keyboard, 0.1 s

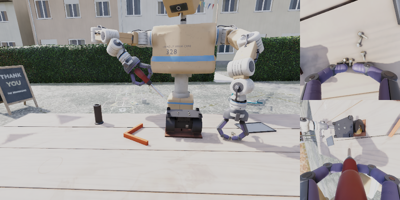R -15 138 799, 68 71 -15, -69 70 17, 23, tips 0 -21 130, 0 19 130. L 340 365 610, -7 100 2, 96 7 -28, 9, tips 0 13 130, 0 -12 131. Base. Camera 366, -1 28 96, 100 2 0

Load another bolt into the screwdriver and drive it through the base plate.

R> x15 L> f3
